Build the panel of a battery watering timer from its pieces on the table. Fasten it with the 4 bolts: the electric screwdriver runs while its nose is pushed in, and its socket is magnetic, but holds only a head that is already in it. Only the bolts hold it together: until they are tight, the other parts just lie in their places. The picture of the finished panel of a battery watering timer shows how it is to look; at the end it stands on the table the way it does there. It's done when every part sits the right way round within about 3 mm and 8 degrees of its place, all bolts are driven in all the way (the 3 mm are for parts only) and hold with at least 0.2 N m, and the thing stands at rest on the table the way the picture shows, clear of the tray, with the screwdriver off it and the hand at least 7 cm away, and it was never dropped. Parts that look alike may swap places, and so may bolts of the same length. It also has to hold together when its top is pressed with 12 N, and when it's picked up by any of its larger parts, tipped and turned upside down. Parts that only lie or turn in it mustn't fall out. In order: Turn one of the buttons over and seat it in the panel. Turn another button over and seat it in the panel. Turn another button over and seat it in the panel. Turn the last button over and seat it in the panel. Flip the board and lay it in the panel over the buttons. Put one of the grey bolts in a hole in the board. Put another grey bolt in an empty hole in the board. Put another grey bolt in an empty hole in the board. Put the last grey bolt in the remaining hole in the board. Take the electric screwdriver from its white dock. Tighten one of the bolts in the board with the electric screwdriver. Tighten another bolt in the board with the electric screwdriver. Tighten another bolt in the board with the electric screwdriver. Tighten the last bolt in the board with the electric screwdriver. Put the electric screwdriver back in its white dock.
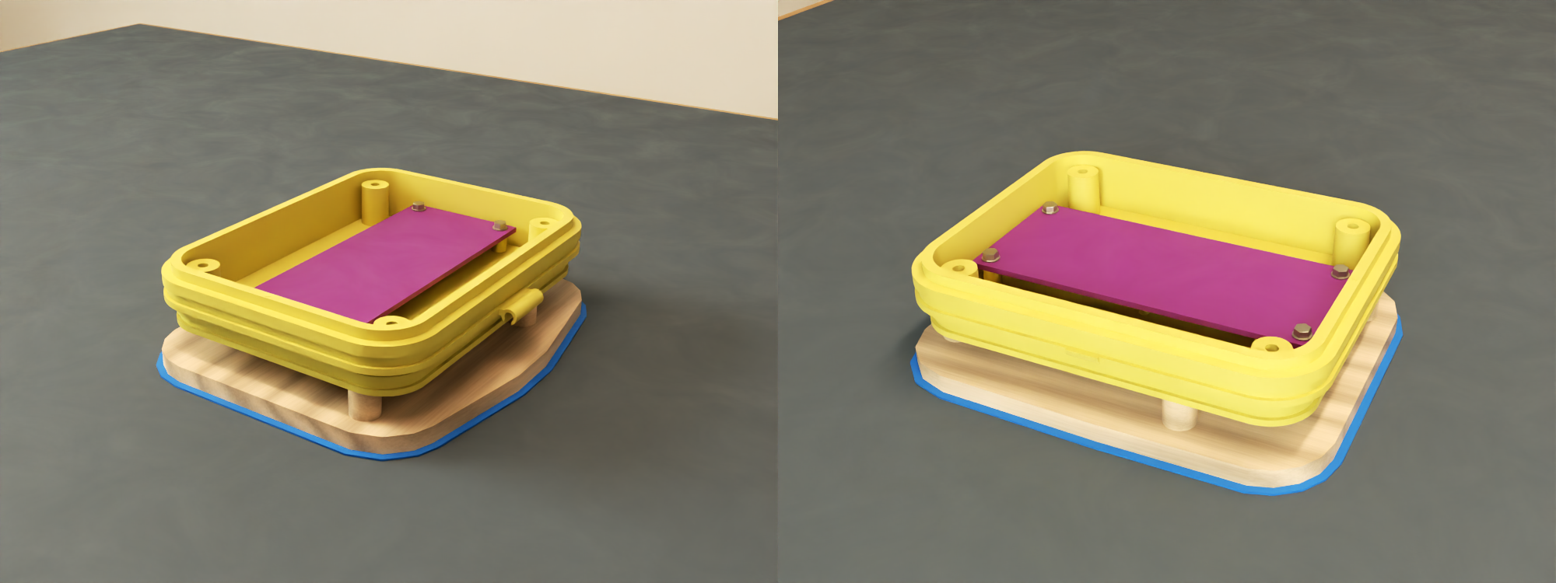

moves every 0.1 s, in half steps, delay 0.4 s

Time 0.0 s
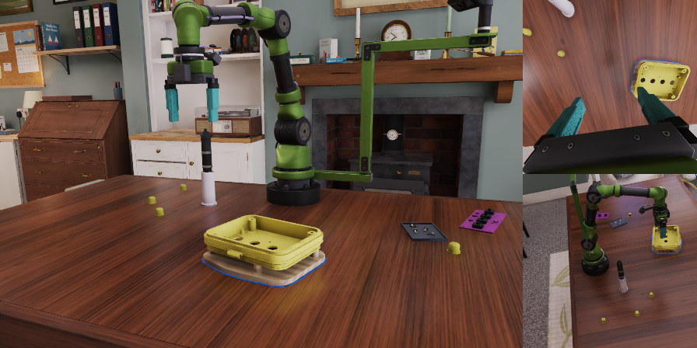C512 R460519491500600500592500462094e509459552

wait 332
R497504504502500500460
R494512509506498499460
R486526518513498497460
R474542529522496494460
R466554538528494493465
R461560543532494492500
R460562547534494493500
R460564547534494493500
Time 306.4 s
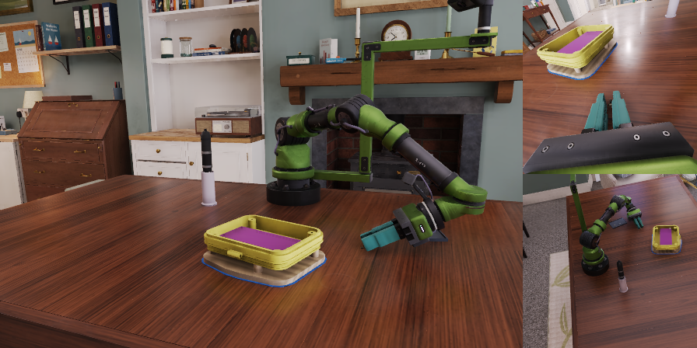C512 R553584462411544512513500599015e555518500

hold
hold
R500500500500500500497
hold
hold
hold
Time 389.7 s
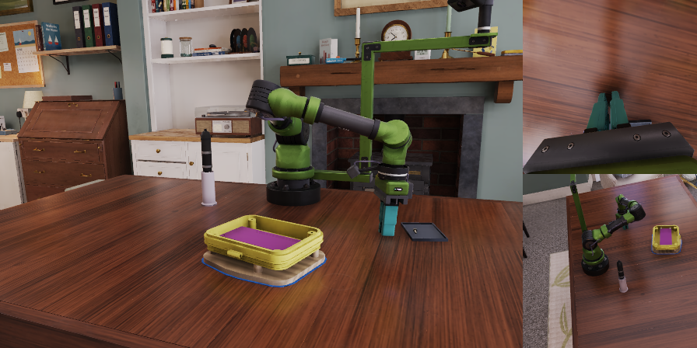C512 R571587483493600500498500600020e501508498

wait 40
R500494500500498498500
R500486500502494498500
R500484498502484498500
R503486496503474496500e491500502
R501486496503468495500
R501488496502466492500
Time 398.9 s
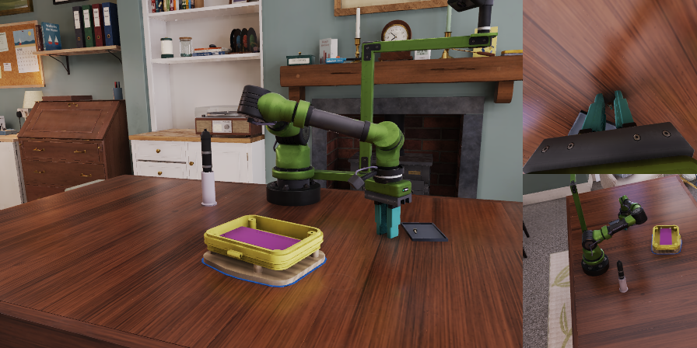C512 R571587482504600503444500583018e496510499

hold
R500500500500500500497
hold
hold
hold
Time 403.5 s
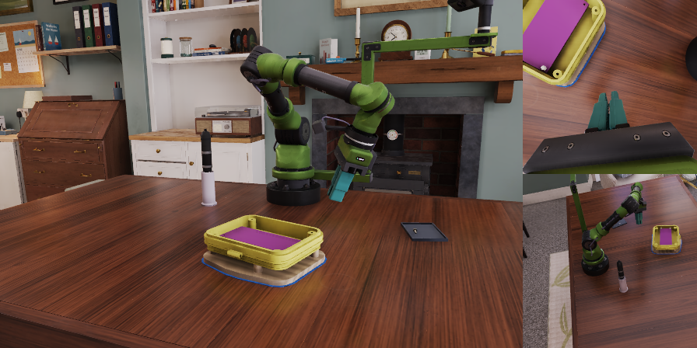C512 R535562473465591523502476597008e500488510

R438500485496522530500e510508490
R438502485496520530500
R440504486494520529500
R439504488494520529500
R439506488494518531500
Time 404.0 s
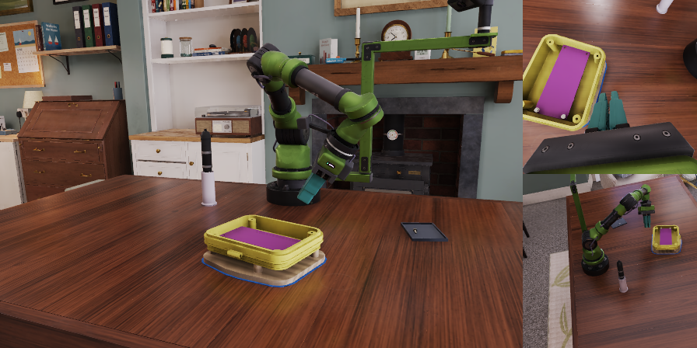C512 R518561469449580532530481594008e504488508

R440506486492518531500
R440508486490516531500
R440510486492514531500
R438512485492514531500e500534480
R438516485490514531500
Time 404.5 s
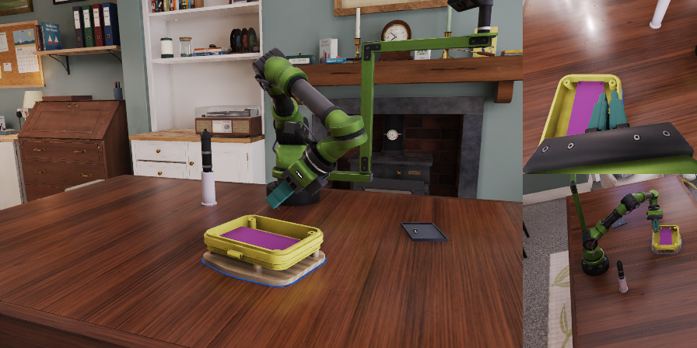C512 R501562465434564540550498586008e507491505

R445520491491512527500
R456522493494506521500
R470520496495502513500
R484516499497502505500
R492510500
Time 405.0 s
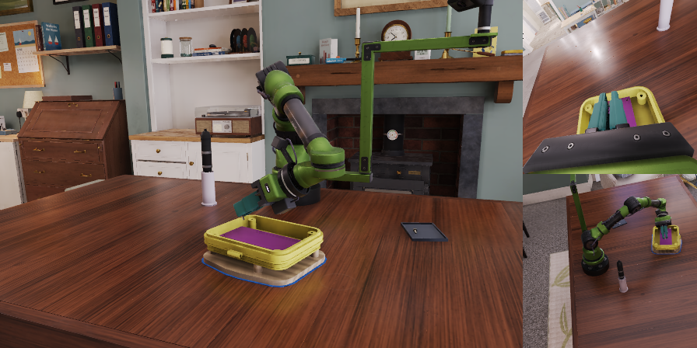C512 R483565461424547545560522577008e508500500

R496506501
hold
hold
hold
hold
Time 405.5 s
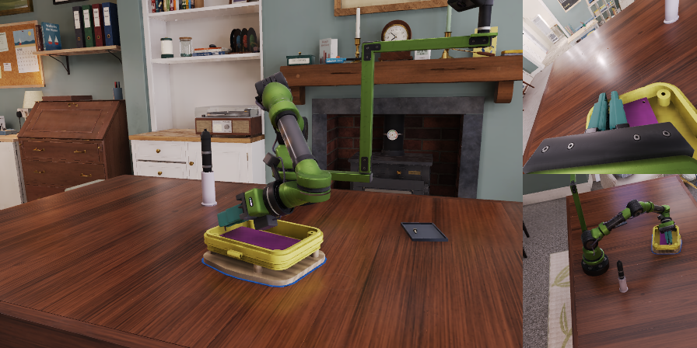C512 R478570461422542546560529575008e507504498

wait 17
R500502500
R502504498
R503506496
R503506496
R500504498
hold
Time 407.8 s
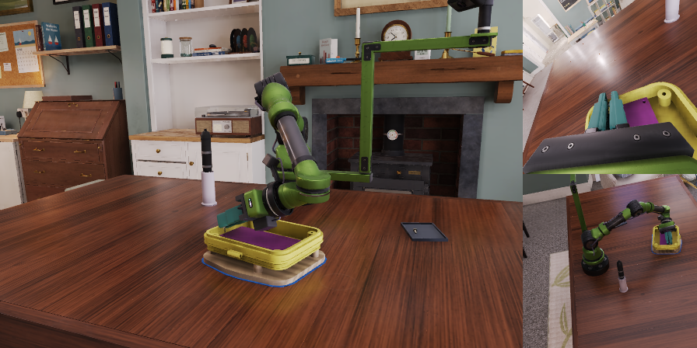C512 R478570461422542546560529575008e507504498

R498504500
hold
R500502502
R502502502
R502502502502500500500
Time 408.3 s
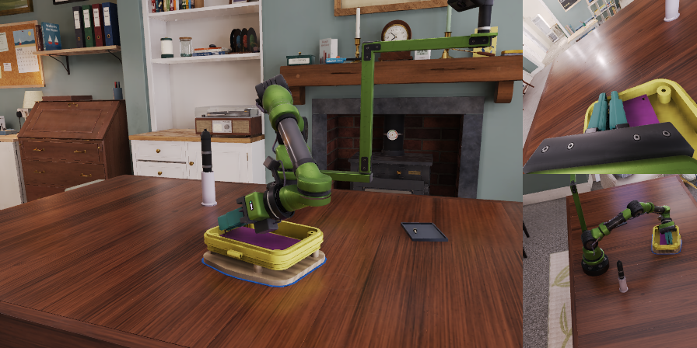C512 R478571460422542546560529575008e507505498

R500502502507498497500
R498502500514498493500
R496504497522498490500
R497504495527498489500
R499506496529496488500
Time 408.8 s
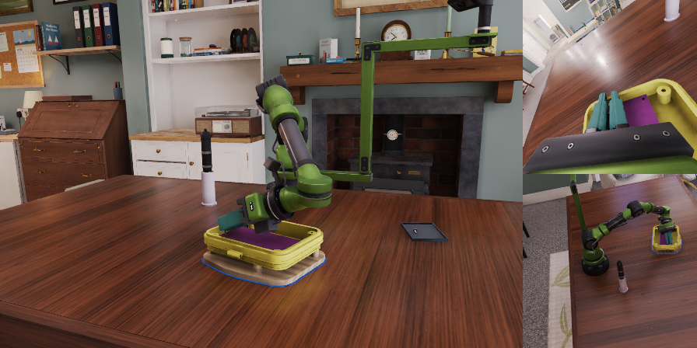C512 R478571460422542546559528576008e508505497

R499506496527496487500
R500506498516498491500
hold
hold
R502506500500500498500
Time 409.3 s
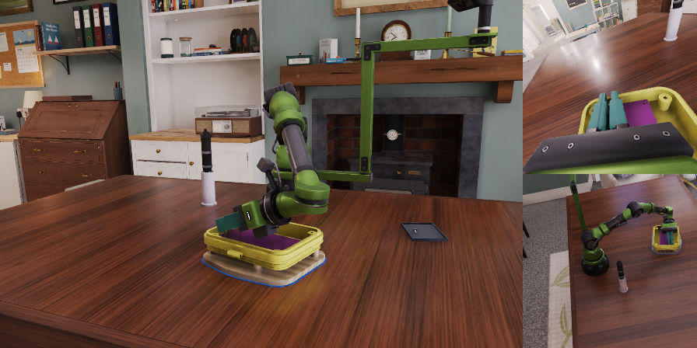C512 R477571459424537554559503581008e513510495

hold
hold
hold
R502504502
R502500502
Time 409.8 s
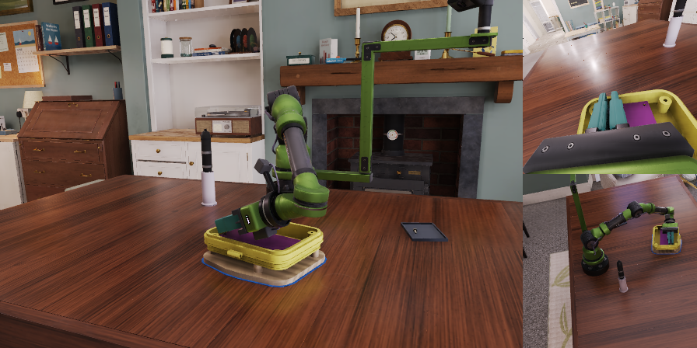C512 R477571459424537554558501581008e513511494

R500498502498500500500
R499496504493502503500
R501494504485502505500e482486507
R503496505478502510500
R503498505475504511500
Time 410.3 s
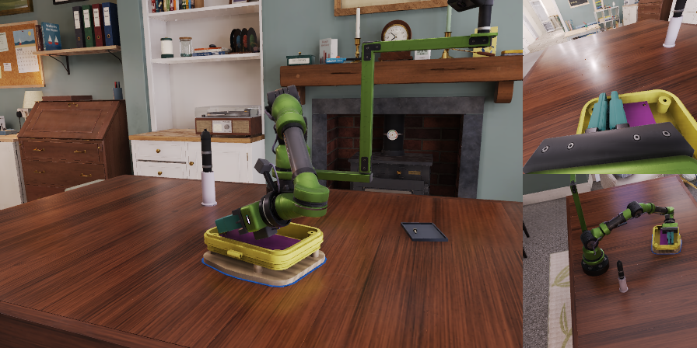C512 R477571459424537554558501581008e513510495

R503498505476504509500
R501498504480502508500
R500500502487502505500
R500500500493502503500
R500500500496500501500
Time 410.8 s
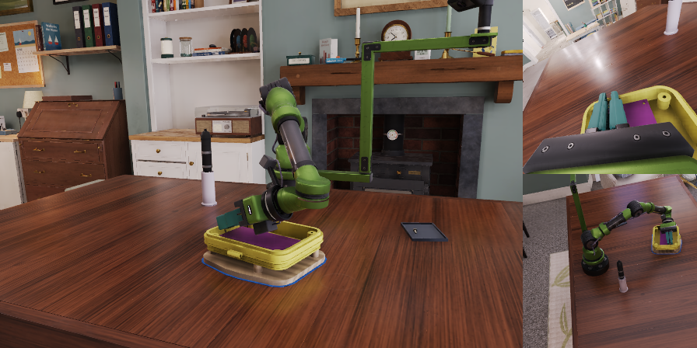C512 R478570460423541548560522577008e509506497

R500500500498500502500
hold
hold
hold
hold
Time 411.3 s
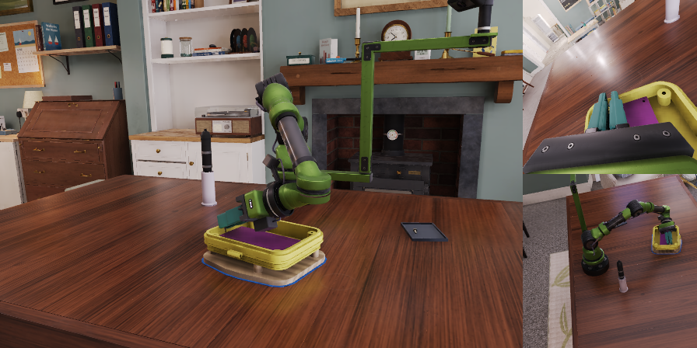C512 R478570461422542546559529575008e507504498

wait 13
R500502500
R500504500
R500504498
R500504498
R500504498
hold
R500502500
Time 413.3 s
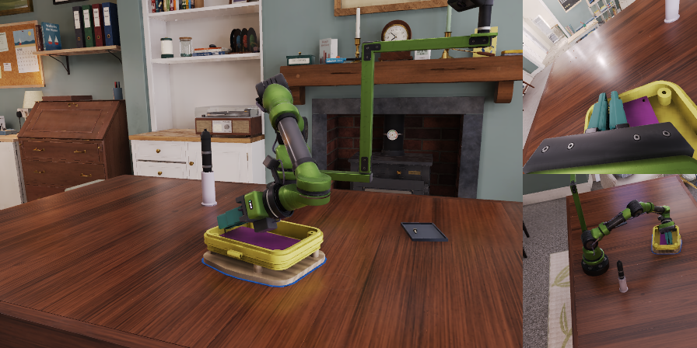C512 R478571461422542546560529575008e508505498

hold
R500502502
R500502502
R500502502504500499500
R500502500509498496500
R498502498518498491500
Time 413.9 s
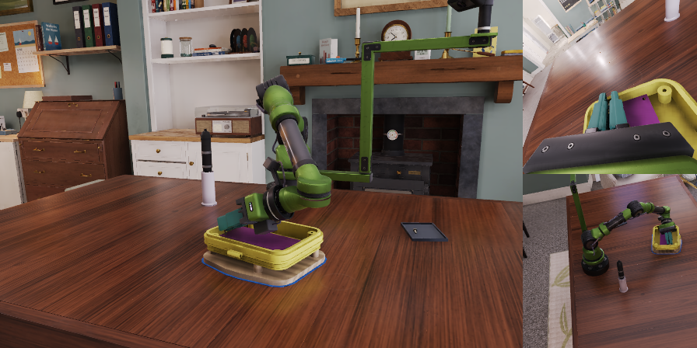C512 R478572460422542546559529575008e508505497

R499502496525498489500
R499504494529496488500
R499504494529496486500
R501504496520498490500
R500504498509498496500
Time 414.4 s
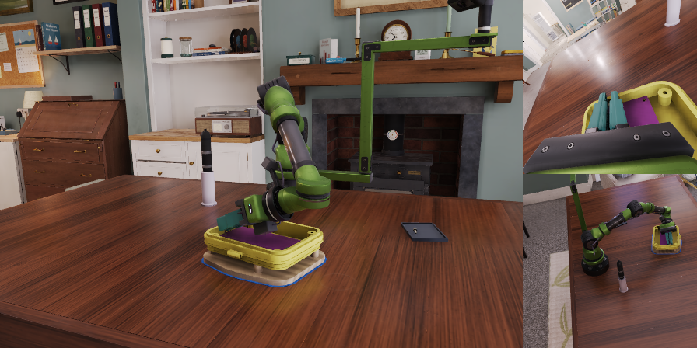C512 R477571460423540549560519578008e510507496

R502504498
hold
hold
R502504500
R502502500
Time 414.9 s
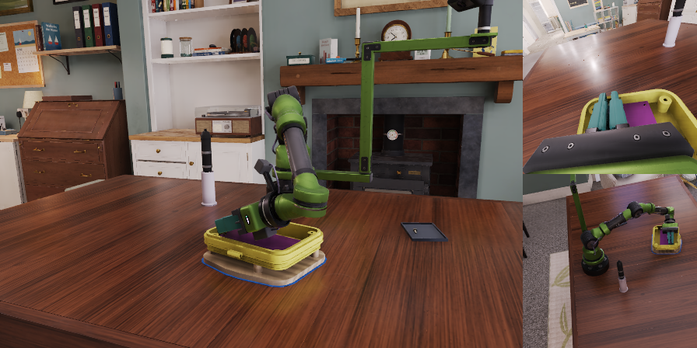C512 R477572459425537554559501581008e514511494

R502498502
R502496502496500499500e489494504
R500496502491502504500
R501498504484502509500
R502496502477502512500
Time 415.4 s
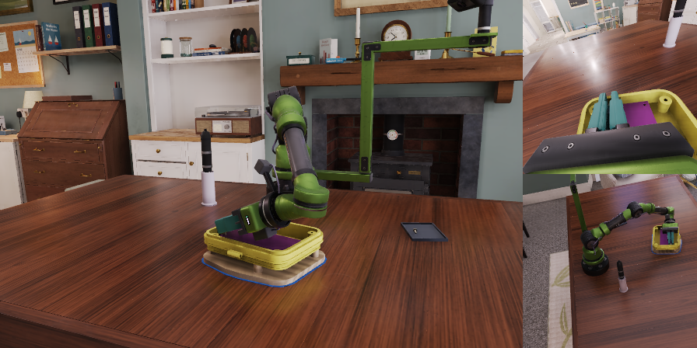C512 R477572459424537554558500581008e513511494

R501496504475504511500
R501498504478504510500
R502500502484502507500
R502500500489502504500
R502500502493502503500
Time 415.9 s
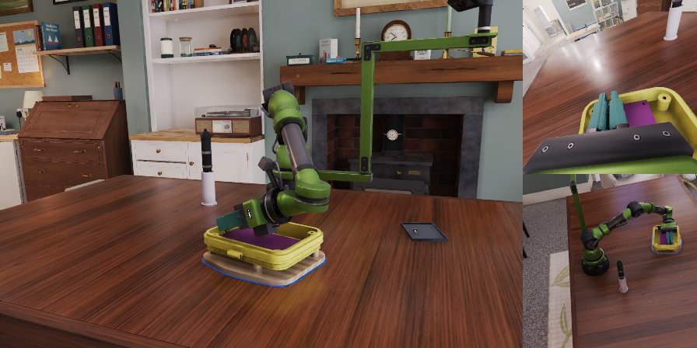C512 R477570460423539550559516579008e510507496

R502500502496500501500
R500500500498500502500
R500500500
hold
hold
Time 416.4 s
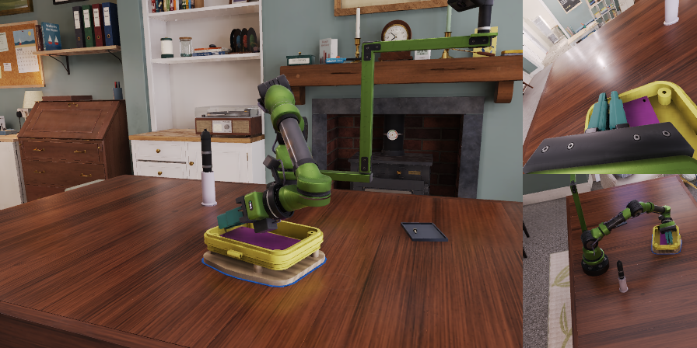C512 R478570460422541547560528575008e508505498

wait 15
R500502500
R498504500
R498504498
R498504498
hold
R498502500
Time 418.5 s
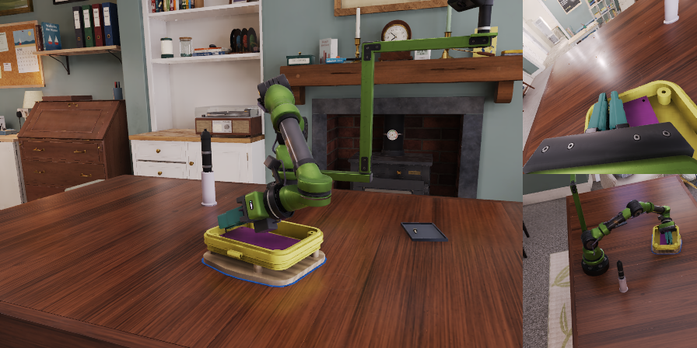C512 R478571460421541547560529575008e508505497

hold
R500502500
hold
R502502502
R502502502505500497500
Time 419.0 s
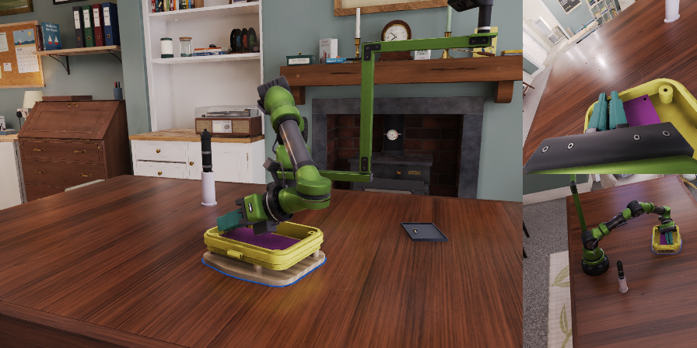C512 R477572460421541547560529575008e508506497

R500502502511498494500
R498502500518498491500
R498502498525498487500
R497504495529496486500e508524489
R497506495528496485500
R498506498518496489500
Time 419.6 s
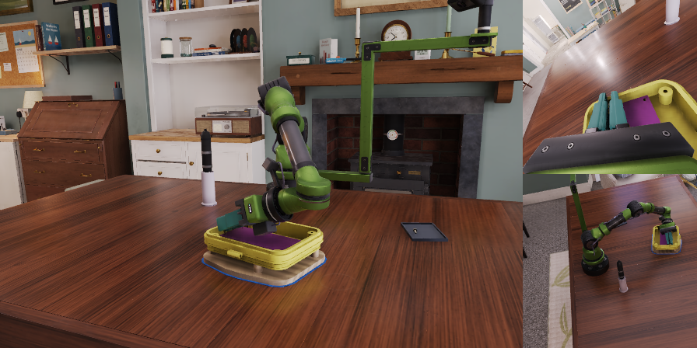C512 R477572460422540548559524577008e510507496

hold
hold
hold
hold
R500504500
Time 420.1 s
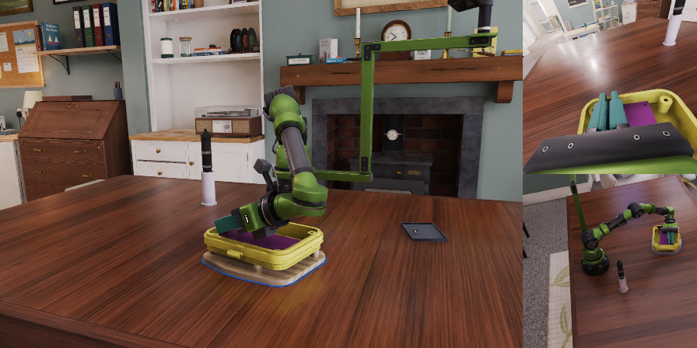C512 R477572459425537554558500581008e512511495

R500500502
R500496502
R500494502493502503500
R502494502486502507500
R504496503481504512500
R503498505477504514500
R503498505477504512500
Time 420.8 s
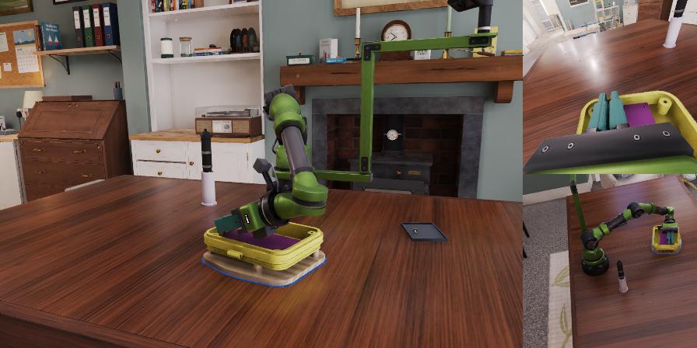C512 R477571459425538554559502581008e512510495

R504498503482504511500
R504500503486502507500
R502500502491502504500
hold
R500500500498500502500
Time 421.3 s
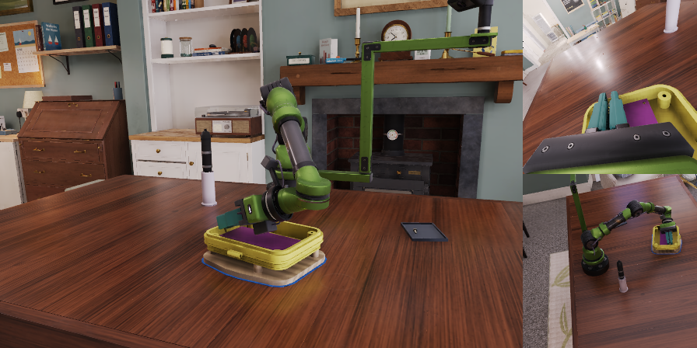C512 R478570460422539549560524576008e510506497

hold
hold
hold
hold
hold
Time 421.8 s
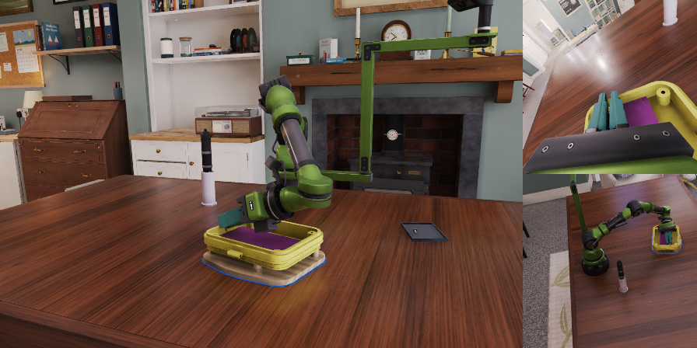C512 R478570461421539547560529575008e509505497

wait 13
R500502500
R500504498
R500506498
R502504498
R500502498
R500502500
R500502500
R500502500
R500502500
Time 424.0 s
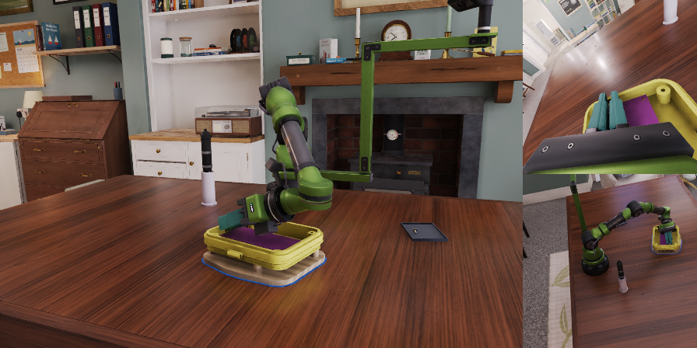C512 R478571460421539547560529575008e510506497

R500502502502500500500
R500504502504500499500
R500504500509500494500
R498504498518498489500
R498504498523496486500
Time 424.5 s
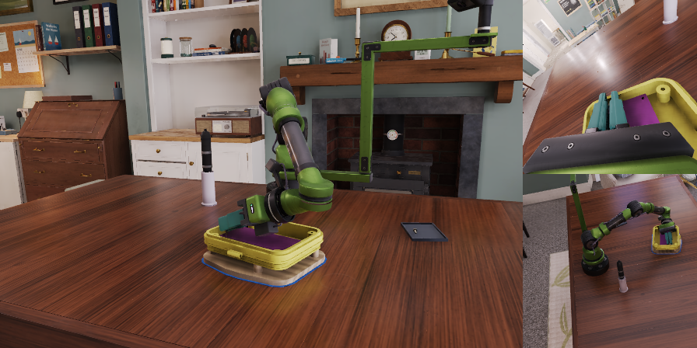C512 R478572460421539548560529575008e510507497

R497504495526494483500
R497506495528494483500e506520493
R498506498518496489500
R500506500507498495500
hold
